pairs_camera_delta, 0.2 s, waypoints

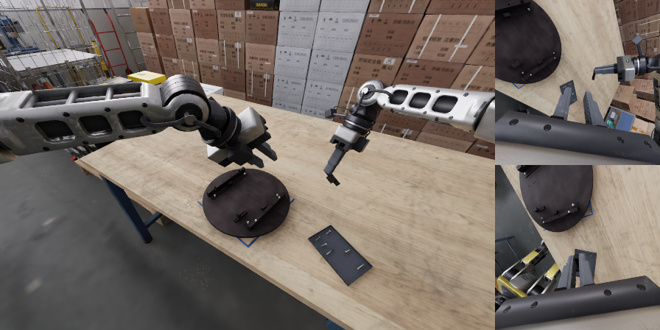R 234 10 553, -34 84 41, 66 -10 75, 8. L 39 -14 423, 60 35 72, 77 -46 -43, 24. Base. Head -13 40. Camera 556, 0 -77 -64

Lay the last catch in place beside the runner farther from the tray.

R: position x=-26 y=-5 z=-15 rotation rx=-4.8 ry=+2.6 rz=+7.4 grip=-4 | L: position x=+9 y=+4 z=+9 rotation rx=+0.1 ry=-0.3 rz=-0.8 | base forward=+0 left=+0 turn_left=+0.0
